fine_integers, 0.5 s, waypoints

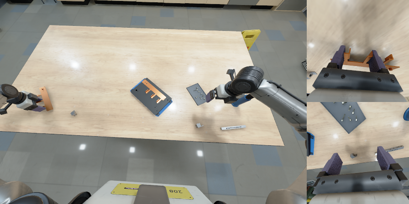R 439 -320 158, 0 0 -100, 0 -100 0, 94. L 397 746 23, 0 0 -100, 79 62 0, 63. Base. Camera 216 3 643, 36 2 -93, 5 -100 0
43895,-32013,15850,31393,7,11,9400,39689,74617,2344,13715,28257,12,6282,0,0,0

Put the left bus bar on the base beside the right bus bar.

43929,-31977,15837,31395,-2,22,9400,39999,69438,7133,15802,26566,-1619,5283,0,0,1
